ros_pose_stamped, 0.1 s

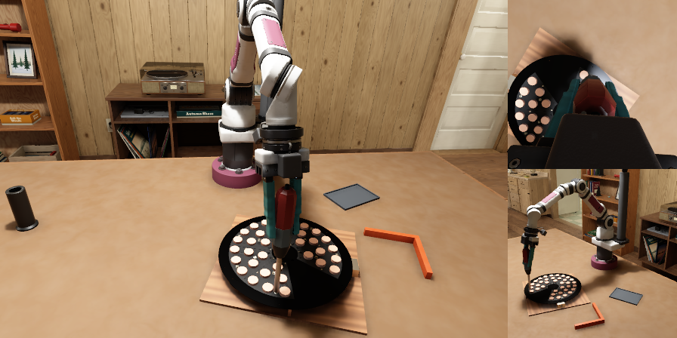R 528 16 184, 27 3 -96, 15 -99 1, 32. Camera 951 -117 520, -88 16 -46, 16 99 4
pose: {position: {x: 0.5279, y: 0.0156, z: 0.1835}, orientation: {x: -0.988, y: -0.074, z: -0.135, w: 0.007}}
gripper: {position: 0.0320}

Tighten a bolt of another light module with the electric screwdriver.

pose: {position: {x: 0.5279, y: 0.0156, z: 0.1795}, orientation: {x: -0.988, y: -0.074, z: -0.133, w: 0.007}}
gripper: {position: 0.0198}
